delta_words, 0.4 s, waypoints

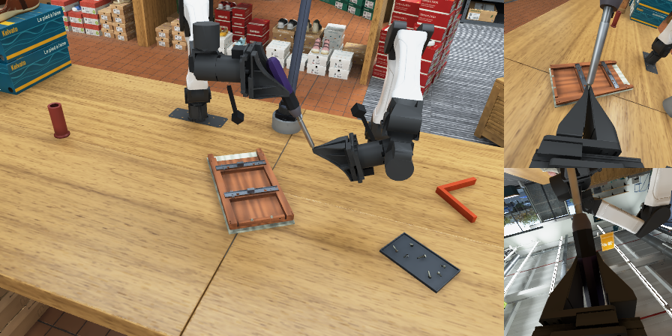R 86 405 847, 98 -6 -19, 19 -1 98, 27. L 173 546 832, -91 38 15, 16 -1 99, 1. Camera 725, 2 59 81, 100 -3 0

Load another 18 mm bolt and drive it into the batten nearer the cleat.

R down 3 tipaway 1 close 10 L right 1 down 2 away 1 tipnear 1 tipright 6 close 1
